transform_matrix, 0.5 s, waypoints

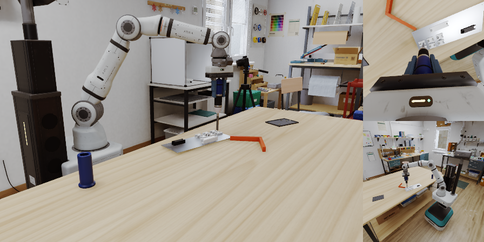R 415 -447 952, 0 0 -100, -88 47 0, 33. Base. Camera -614 -1079 1147, 75 61 -25, 63 -78 0
matrix: -0.470 -0.883 0.002 0.415 -0.883 0.470 0.000 -0.447 -0.001 -0.002 -1.000 0.952; gripper: 0.033
base: 0.000 0.000 0.000

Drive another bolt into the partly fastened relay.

matrix: -0.470 -0.882 0.004 0.363 -0.882 0.470 -0.001 -0.417 -0.001 -0.004 -1.000 0.959; gripper: 0.000
